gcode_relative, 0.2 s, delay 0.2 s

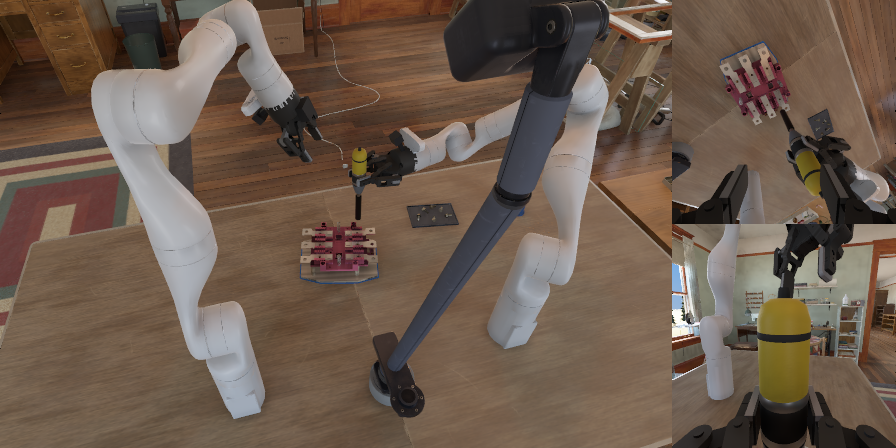R 421 -47 282, -23 97 0, 97 23 0, 35. L 421 79 402, 0 -42 -91, 80 -54 25, 62. Camera -408 223 989, 68 -17 -71, -25 -97 -1

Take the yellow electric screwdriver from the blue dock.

T1 G91 G1 X-0.6 Y0.9 Z0.0 A0.0 B0.0 C0.2 S0.4
T2 G91 G1 X-0.3 Y-14.6 Z3.9 A3.9 B1.9 C5.2 S62.0
